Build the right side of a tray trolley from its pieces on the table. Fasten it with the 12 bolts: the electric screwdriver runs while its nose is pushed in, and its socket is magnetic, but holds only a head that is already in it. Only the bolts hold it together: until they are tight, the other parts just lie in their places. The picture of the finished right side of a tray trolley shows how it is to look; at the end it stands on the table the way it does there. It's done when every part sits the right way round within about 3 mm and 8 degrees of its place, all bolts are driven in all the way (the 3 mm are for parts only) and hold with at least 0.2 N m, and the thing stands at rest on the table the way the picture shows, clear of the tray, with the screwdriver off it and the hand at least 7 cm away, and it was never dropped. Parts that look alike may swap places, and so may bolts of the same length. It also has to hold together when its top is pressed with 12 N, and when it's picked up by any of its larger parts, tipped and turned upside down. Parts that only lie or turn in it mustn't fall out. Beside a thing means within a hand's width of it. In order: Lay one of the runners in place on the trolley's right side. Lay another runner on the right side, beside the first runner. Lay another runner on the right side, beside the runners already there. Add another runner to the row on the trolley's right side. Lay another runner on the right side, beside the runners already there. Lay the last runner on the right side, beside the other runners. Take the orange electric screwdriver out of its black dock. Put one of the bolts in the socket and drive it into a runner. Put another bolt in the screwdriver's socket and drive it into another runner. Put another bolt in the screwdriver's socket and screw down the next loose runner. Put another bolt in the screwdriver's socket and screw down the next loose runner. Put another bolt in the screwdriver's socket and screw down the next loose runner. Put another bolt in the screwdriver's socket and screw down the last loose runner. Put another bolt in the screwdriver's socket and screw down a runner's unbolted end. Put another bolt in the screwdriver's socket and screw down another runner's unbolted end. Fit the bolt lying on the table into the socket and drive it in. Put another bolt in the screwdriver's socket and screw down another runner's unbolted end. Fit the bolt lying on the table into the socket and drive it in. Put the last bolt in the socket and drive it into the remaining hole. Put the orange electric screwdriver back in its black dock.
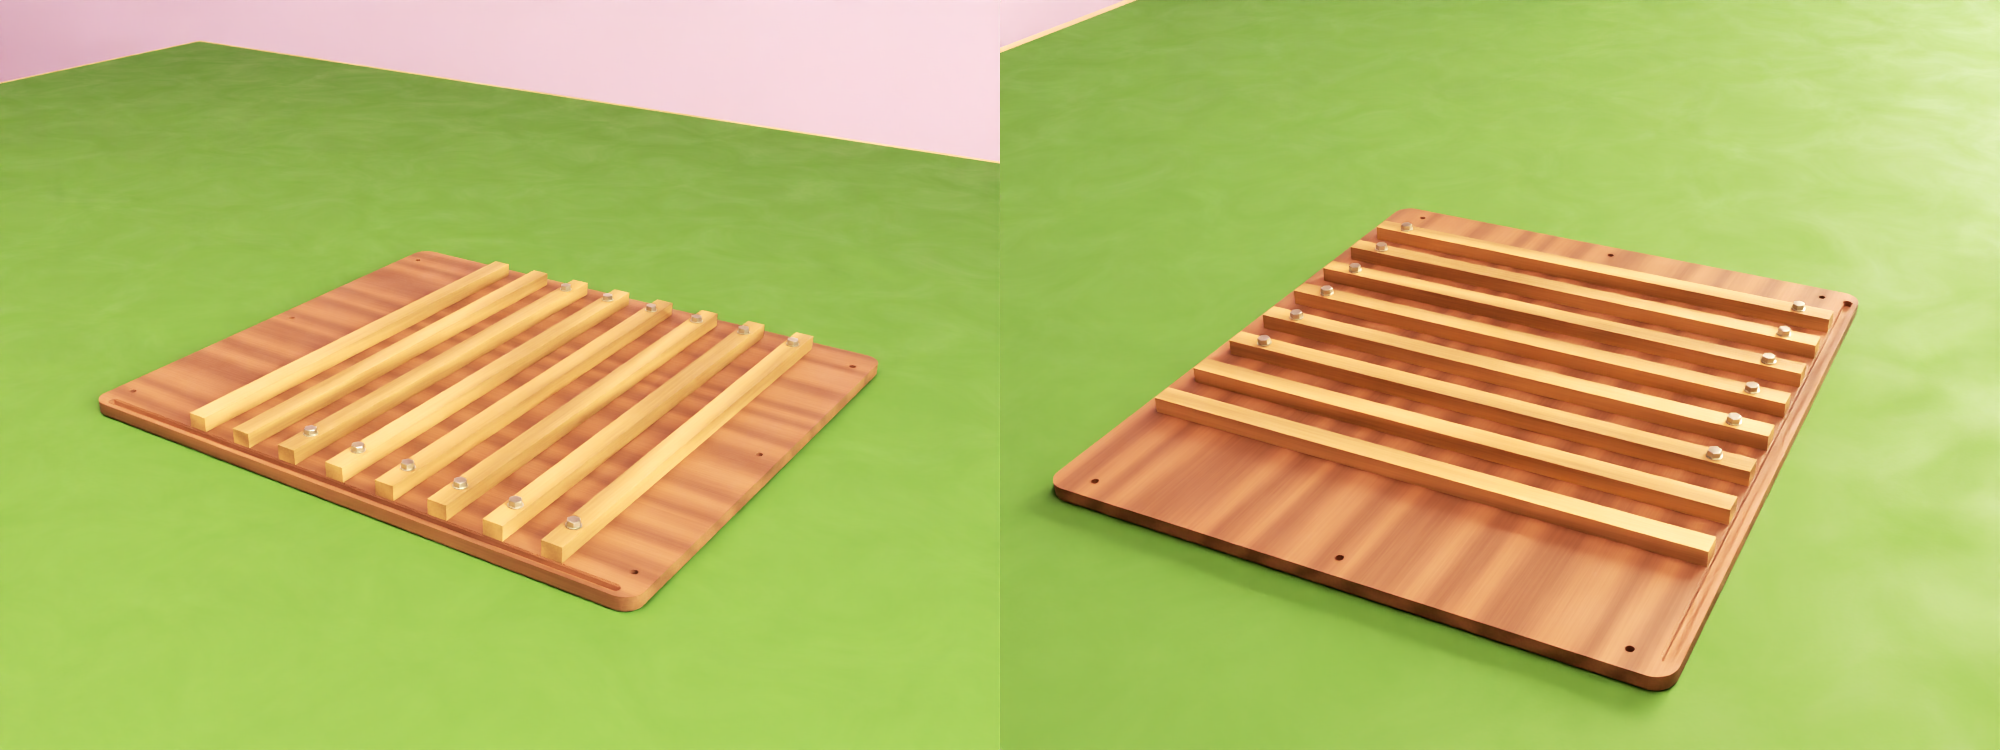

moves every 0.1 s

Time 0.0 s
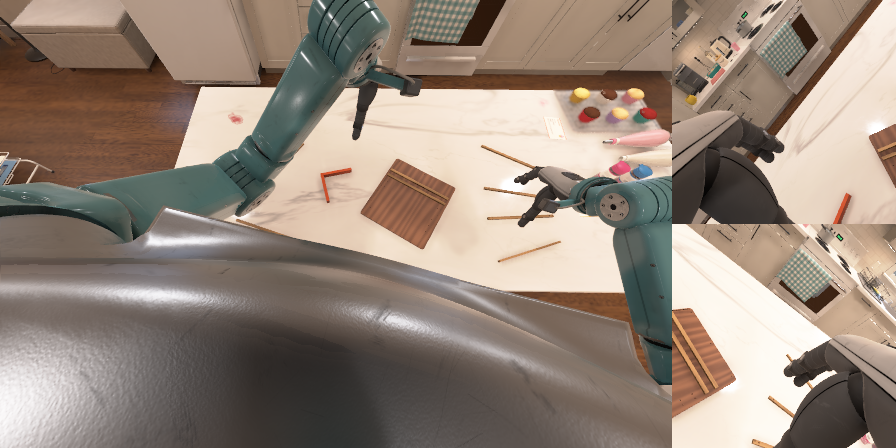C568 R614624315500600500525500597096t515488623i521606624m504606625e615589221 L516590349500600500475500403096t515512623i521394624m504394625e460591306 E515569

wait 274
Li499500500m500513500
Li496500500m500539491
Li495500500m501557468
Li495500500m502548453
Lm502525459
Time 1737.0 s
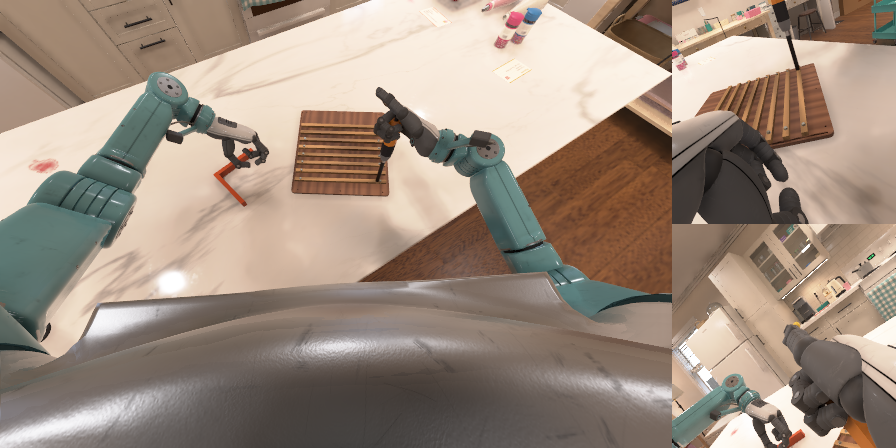C568 R516584330405507469468485594000t555600578i522540558m505535559e593598256 L446625343514593465405503468003t518466606i519440608m506457574e410574286 E496568

R500501500
hold
R499503500
hold
R500503500
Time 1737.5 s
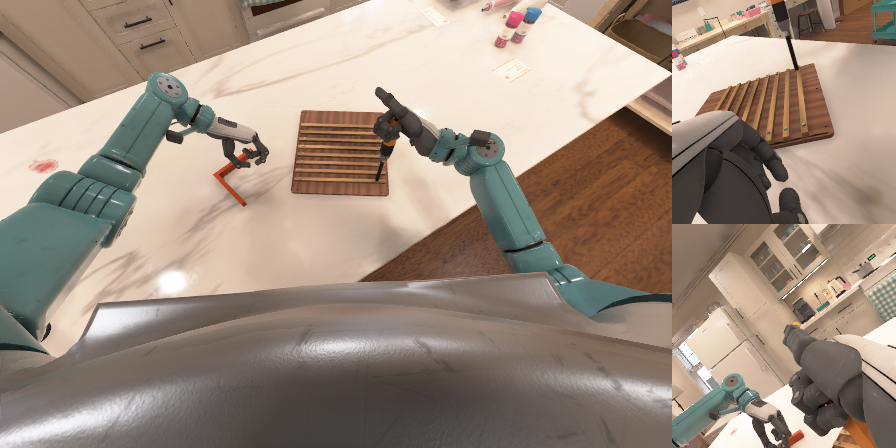C568 R514585330406507468467485593000t555600578i522540558m505535559e591599256 L444626342515593465406503467003t518466606i519440608m506457574e408575284 E496568

hold
R500504499
hold
hold
hold
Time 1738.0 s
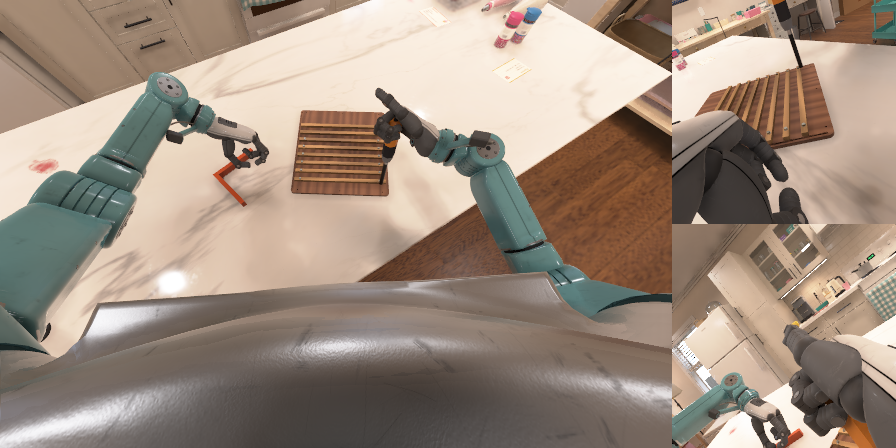C568 R514586330406508468467485593000t555600578i523540558m506534559e592599256 L444626342515593465406503467003t518466606i519440608m506457574e408575284 E496568

hold
hold
hold
hold
Re491505499
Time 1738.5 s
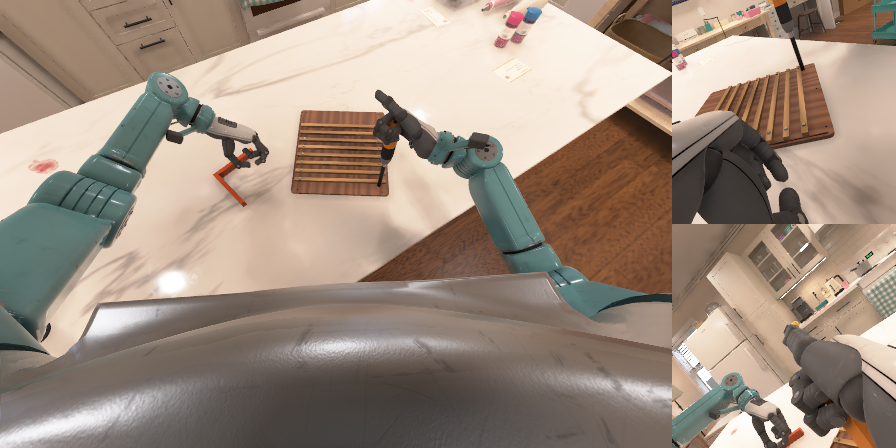C568 R516585330405506469468486594000t555600578i523540558m506534559e592599255 L446625343514593465405503468003t518466606i519440608m506457574e410574285 E496568

hold
R501498499502500500500
R502497497503500501500
R506498491507500504500
R511500484511500506500
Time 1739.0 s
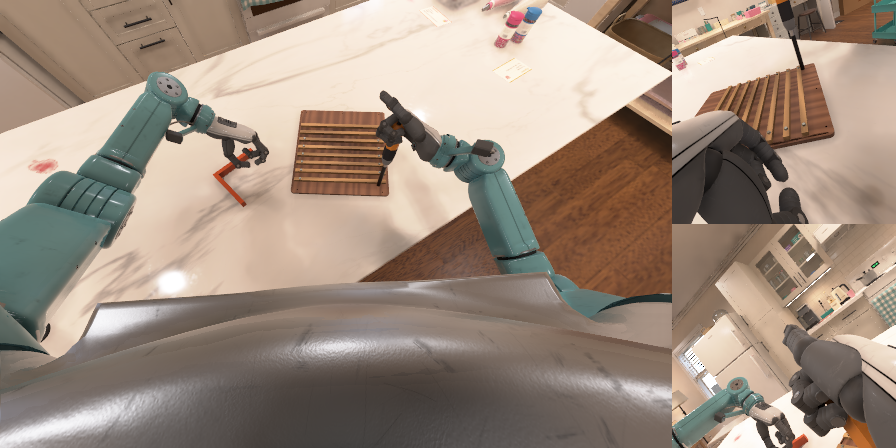C568 R518584327405504470470479593000t555600578i523540558m506534559e589601252 L446625343514593465405503468003t518466606i519440608m506457574e410574285 E496568

R514502480513500507500
R514503479514499508500
R513505479514499509500
R512506480513499508500
R510506484510499506500
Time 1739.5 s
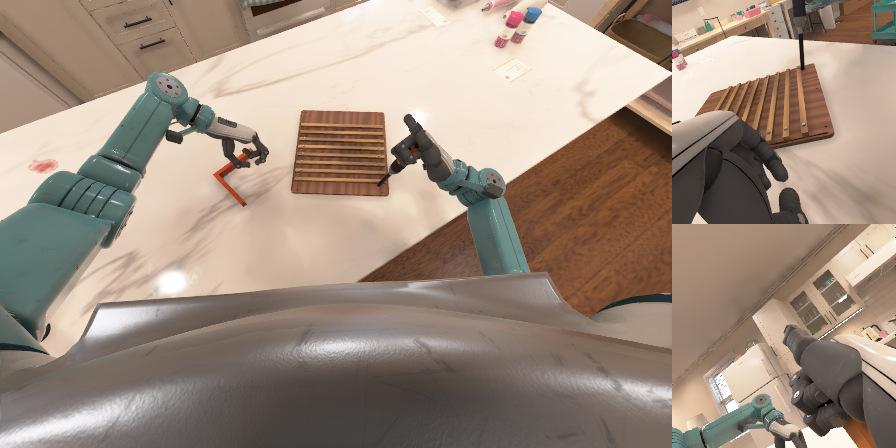C568 R523587316405497469474454585000t555600578i523540558m506534559e582605242 L444626342515593465406503467003t518466606i519440608m506457574e408575284 E496568

R506505490507499504500
R503501495504499503500
R501496497
R501489498
R502483498
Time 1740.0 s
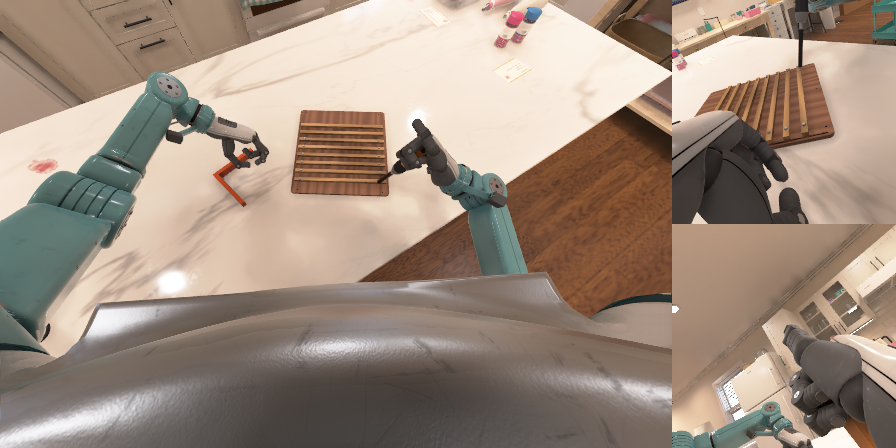C568 R527583313405495469476449583000t555600578i523540558m505534559e582605239 L446625343514593465405503468003t518466606i519440608m506457574e410574285 E496568

R502481499
R501483499
R500489500
hold
hold
hold
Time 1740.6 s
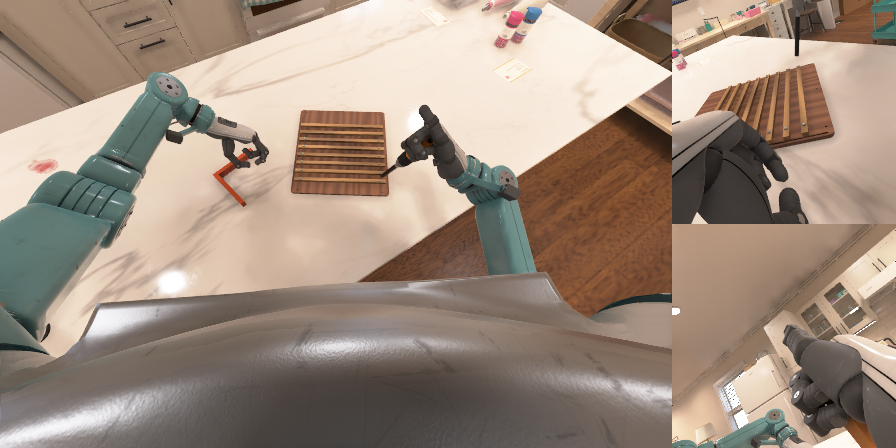C568 R527578313405495469476449582000t555600578i523540558m505534559e584604239 L446625343514593465405503468003t518466606i519440608m506457574e410574285 E496568

hold
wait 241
R499499500500500499500
R497497498 L502497501
R494495497499499499500 L504493503
R487491495498498498500 L509488505
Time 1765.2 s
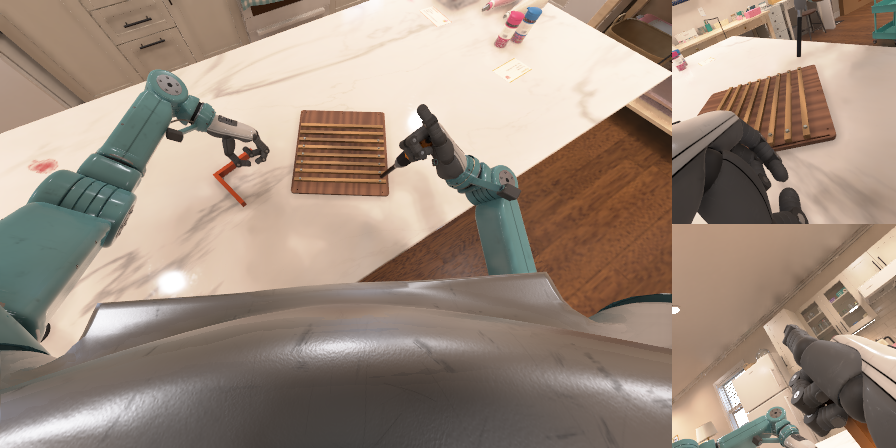C568 R526577313405496469475450583000t555600578i523540558m505534559e584604239 L447624343514593465405503468003t518466606i519440608m506457574e410573286 E496568

R481487492498497498500 L512484507
R474483489497497497500 L514481509
R470480487497496497500 L514480509e505489509
R468479486496496497500 L511485506
R468479486496496496500e506497511 L507491504
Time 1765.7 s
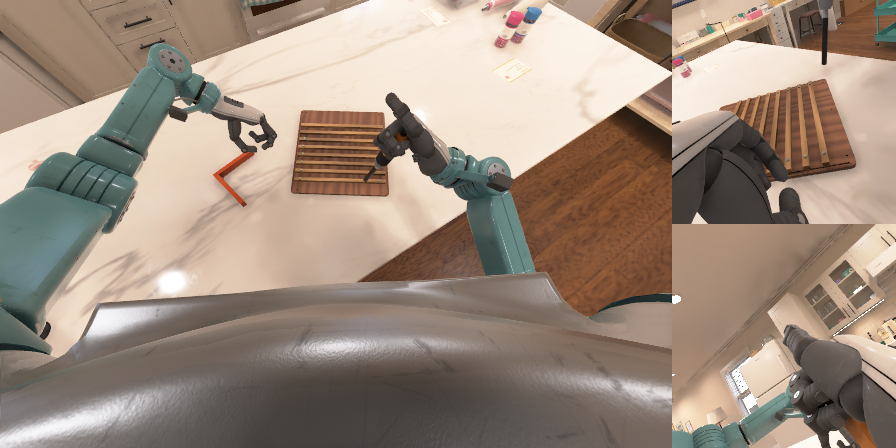C568 R511568307407498462467457584000t555600578i523540558m505534559e585604241 L454615347514593465405502468003t518466606i519440608m506457574e413569290 E496568

R466480486496496496500 L504495502
R465481486496496496500
R464481485495495496500
R464482485495495496500
R463484485496496496500
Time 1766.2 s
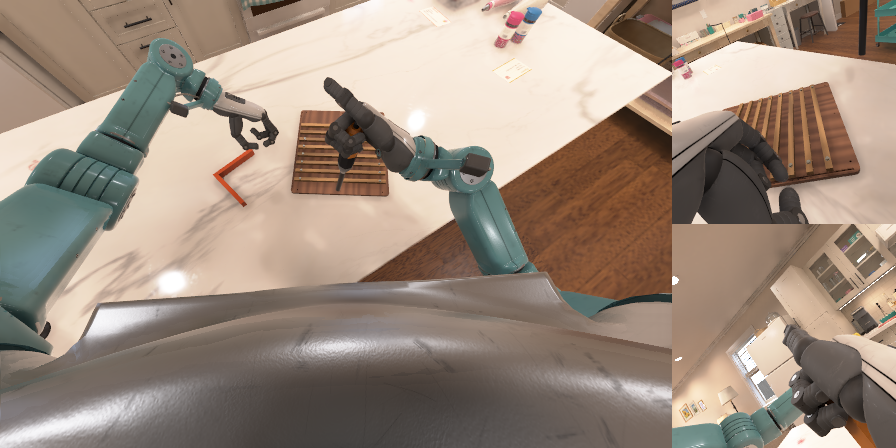C568 R493558298411500454456467584000t555600578i523540558m505535559e585602251 L455614348514593465405502468003t518466606i519440608m506457574e413569291 E496568

R462485485496496496500
R462486485495495496500
R463487486495495496500
R467489487496496496500e474499518
R472491489497497496500e481496518
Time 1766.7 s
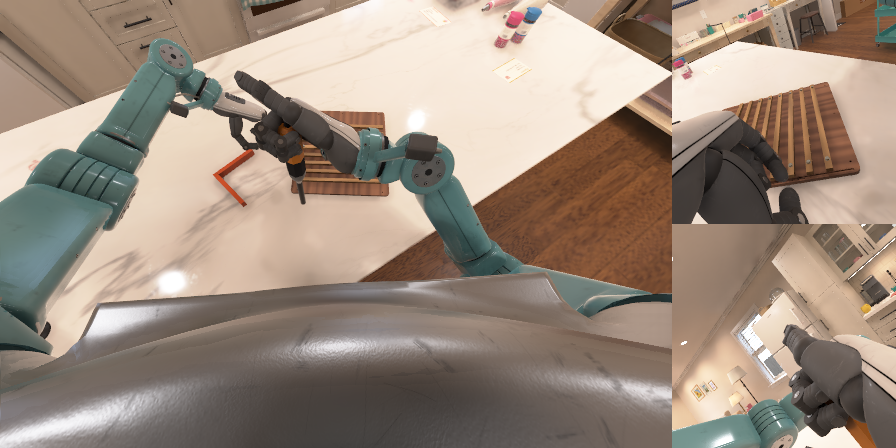C568 R473551290416501446447477582000t555600578i522540558m505535559e572602263 L455614348514593465405503468003t518466606i519440608m506457574e413569290 E496568

R480494492498498497500e489495516
R488496495499499498500e495496512
R494498498
hold
hold
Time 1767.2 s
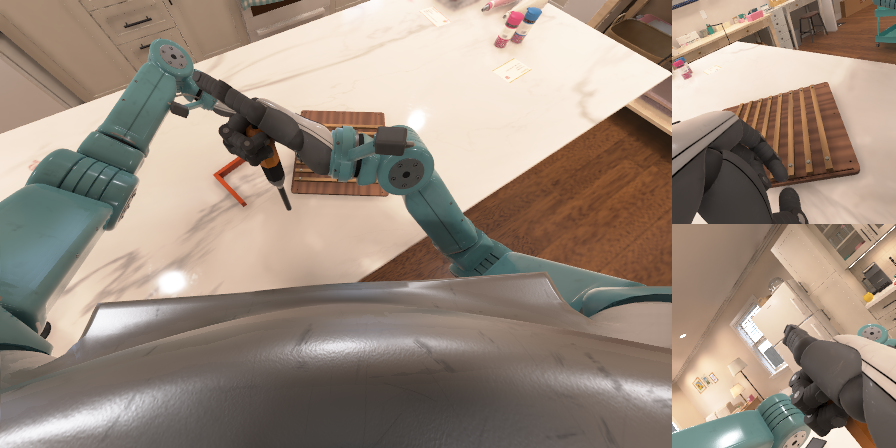C568 R467549288417502444445481581000t555600578i522540558m505535559e569601268 L455614348514593465405503468003t518466606i519440608m506457574e413569290 E496568

hold
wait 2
B498506505
B493518513
B488531523
B483542531
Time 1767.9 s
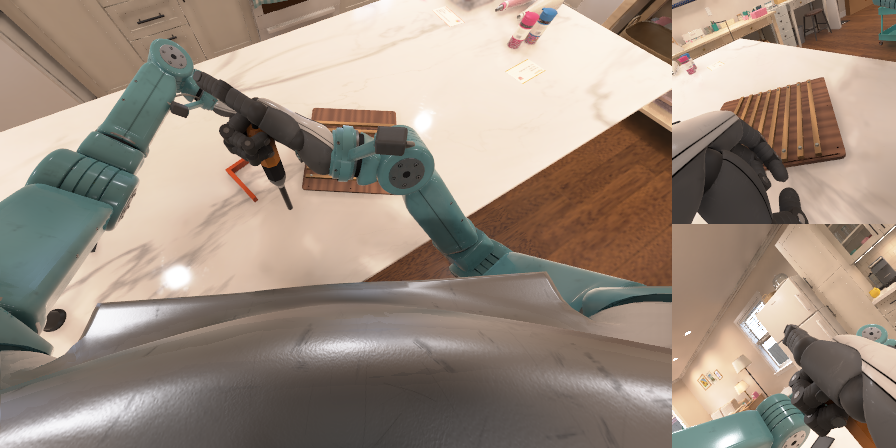C568 R462550287418502443444481581000t555600578i522540558m505535559e563601268 L449614347514593465406502467003t518466606i519440608m506457574e408569289 E496568

B480550537
B478554540
B478554540
B479550538
B482543533
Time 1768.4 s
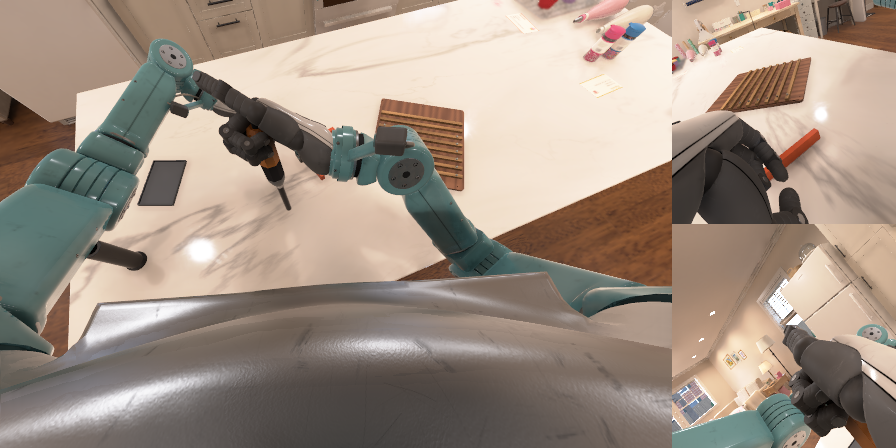C568 R461549284418502443444481580000t555600578i522540558m505535559e564600265 L448613344515593465406503467003t518466606i519440608m506457574e408568286 E496568

B486534526
B491522517
B497510508
B499507506
B498517512
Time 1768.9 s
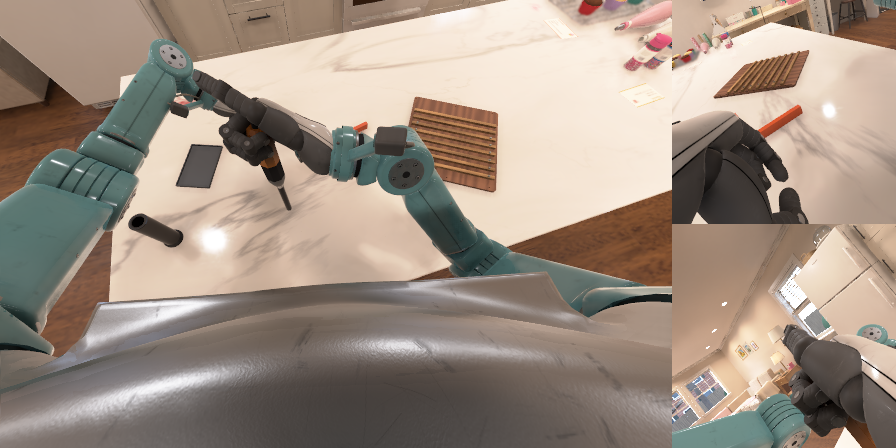C567 R467549290417502444445481581000t555600578i522540558m505535559e568601271 L455614351515593465405503468003t518466606i519440608m506457574e413569293 E496568

B496532522
B494545532
B493554538
B492558540
B491558540
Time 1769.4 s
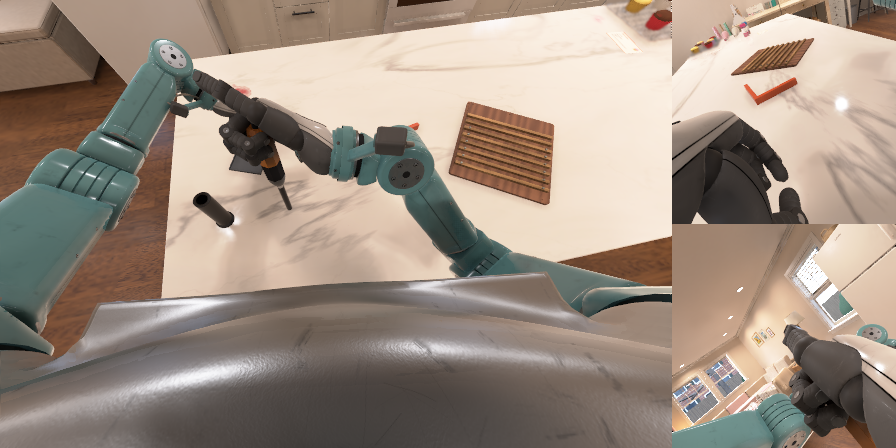C569 R467551288417502444445481581000t555600578i522540558m505535559e565603268 L455616348514593465405502468003t518466606i519440608m506457574e409570288 E496568

B492555539
B493547534
B495536526
B497524517
B499510507
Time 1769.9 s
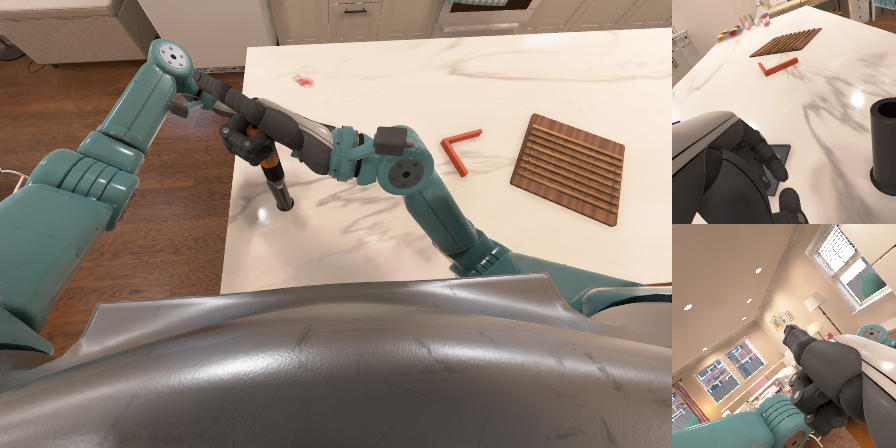C568 R462553289417502444445481581000t555600578i522540558m505535559e563604269 L450617349515593465405503468003t518466606i519440608m506457574e407572291 E496568

hold
hold
hold
hold
hold
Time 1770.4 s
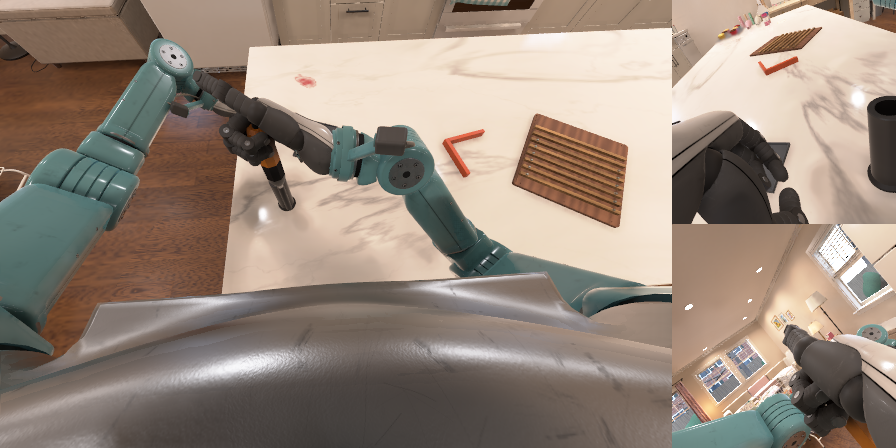C568 R461553289417502444445481581000t555600578i522540558m505535559e563604269 L449617349514593465405503468003t518466606i519440608m506457574e408572291 E496568

hold
hold
hold
hold
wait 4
R499499501
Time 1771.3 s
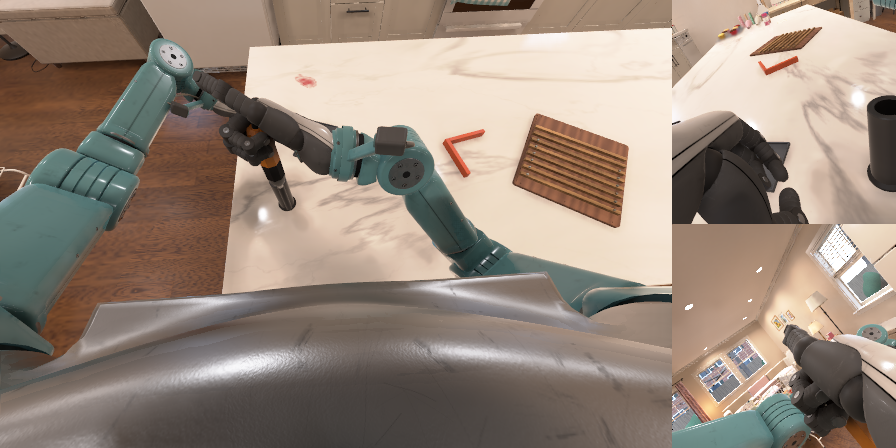C568 R466548288417502444444481581000t555600578i522540558m505535559e568600269 L453613348514593465405503467003t518466606i519440608m506457574e412568291 E496568

R498498504e501496508
R495497509e503492516
R492495515e503488523
R488495520e502484529
R486495525e499482530
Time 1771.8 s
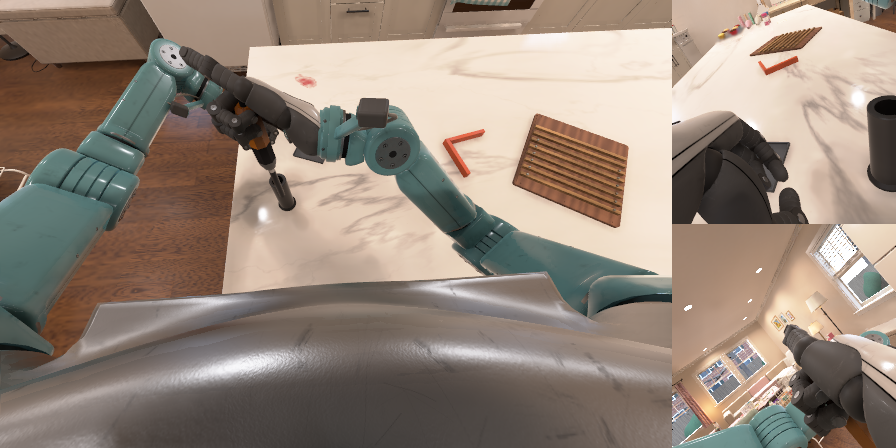C568 R461546296418502443444481581000t555600578i522540558m505535559e569595278 L453613348514593465405503467003t518466606i519440608m506457574e412568291 E496568

R484497528e498479530
R484500529
R485503528
R487504523
R491504517
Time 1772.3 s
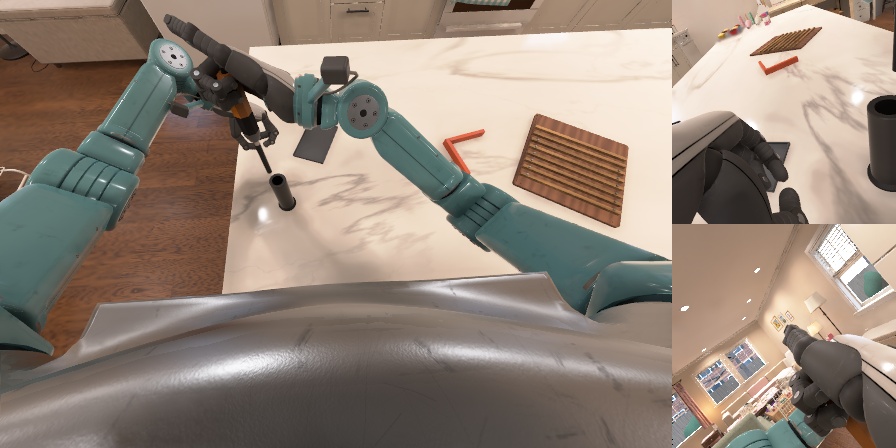C568 R454547310418502443444481581000t555600578i522540558m505535559e564587289 L453613348514593465405503467003t518466606i519440608m506457574e412568290 E496568

R494504511
R497503506
hold
hold
R500499500
hold
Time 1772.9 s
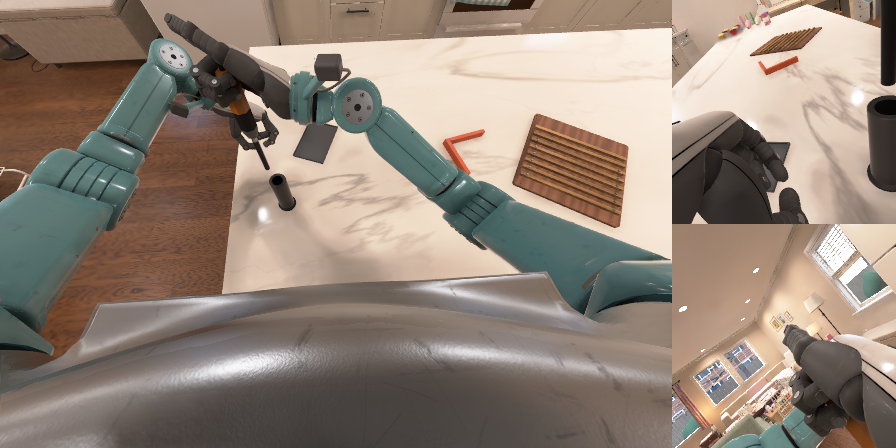C568 R452548312417502444444481581000t555600578i522540558m505535559e563587290 L453613348514593465405503467003t518466606i519440608m506457574e412568291 E496568

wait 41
R501501499
R503504497
R505508495e509503496
R507513494
R507517495
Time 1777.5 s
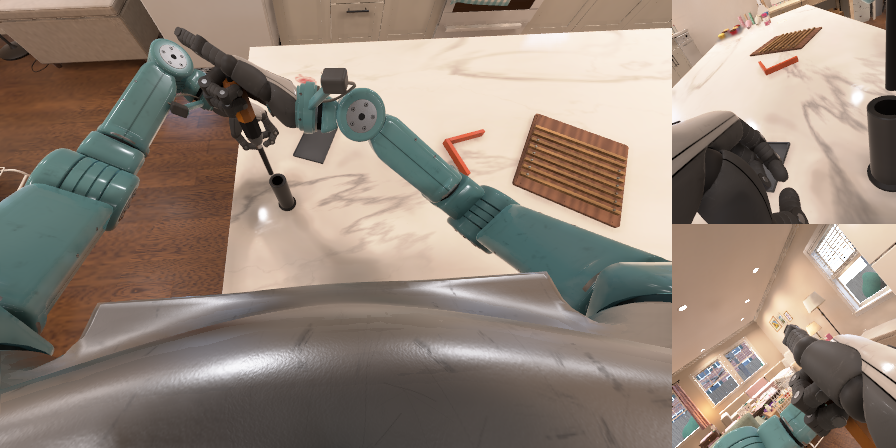C568 R454552310417502444445481581000t555600578i522540558m505535559e566588288 L453613348514593465405503467003t518466606i519440608m506457574e412568291 E496568

R504517496
R501518498
R500521499
R500525499
R501530500
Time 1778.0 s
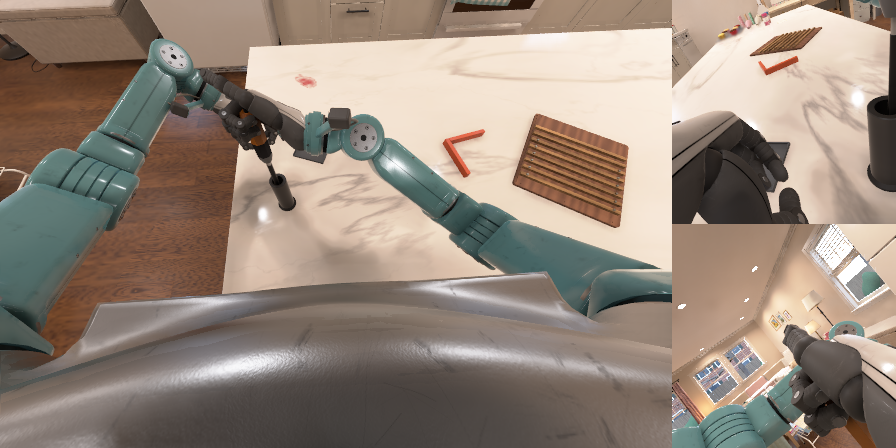C568 R455563309417502444444481581000t555600578i522540558m505535559e567593282 L453613348514593465405503467003t518466606i519440608m506457574e412568291 E496568

R501532500
R500531500
R499527500
R500521500
R500516501
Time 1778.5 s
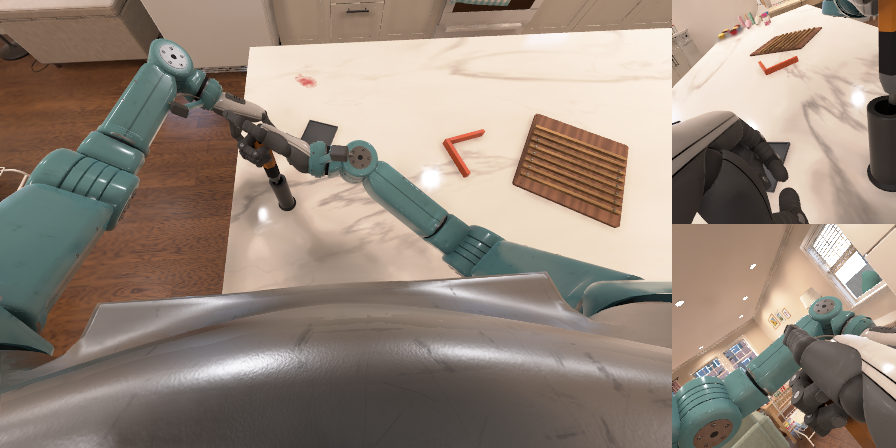C568 R456578309417502444444481581000t555600578i522540558m505535559e564598273 L453613348514593465405503467003t518466606i519440608m506457574e412568291 E496568

R500511500
R500506500
R500503500
R500501500
hold
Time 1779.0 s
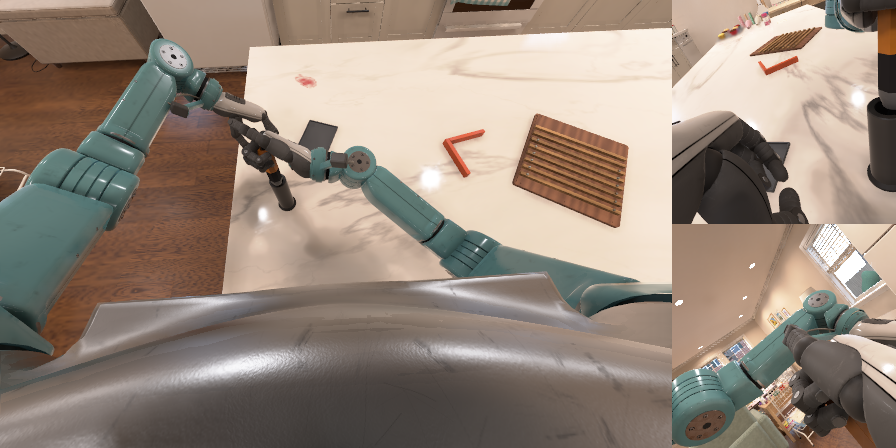C568 R456582309417502444444481581000t555600578i522540558m505535559e563599272 L453613348514593465405503467003t518466606i519440608m506457574e412568291 E496568

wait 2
R500500500
R500502500
R500504500
R500506500
R500500500
hold
